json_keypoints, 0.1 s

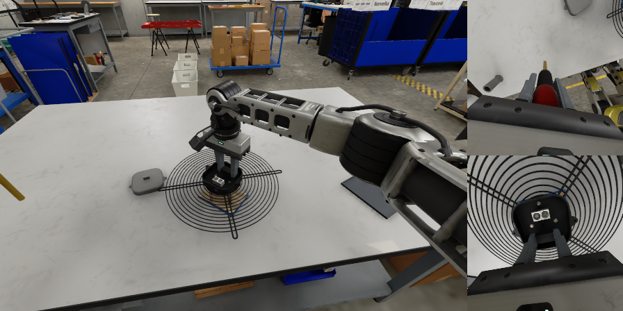R 532 17 856, 1 -1 -100, 55 83 0, 34. L 392 442 1044, 1 0 -100, -44 -90 0, 35. Base. Head 0 40. Camera 125 0 1246, 77 0 -64, 0 -100 0
{"right": {"points": [531.5, 18.3, 975.7, 517.3, -5.2, 855.8, 546.9, 39.6, 855.6]}, "left": {"points": [390.9, 442.2, 1164.2, 379.9, 417.3, 1044.2, 403.7, 466.5, 1044.2]}, "base": [0.0, 0.0, 0.000], "head": [0.000, 0.697]}

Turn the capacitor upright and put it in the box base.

{"right": {"points": [533.5, 19.3, 975.7, 521.6, -0.7, 855.8, 546.6, 37.2, 855.6]}, "left": {"points": [390.9, 441.9, 1165.1, 382.1, 421.5, 1045.1, 401.5, 461.7, 1045.2]}, "head": [-0.002, 0.697]}
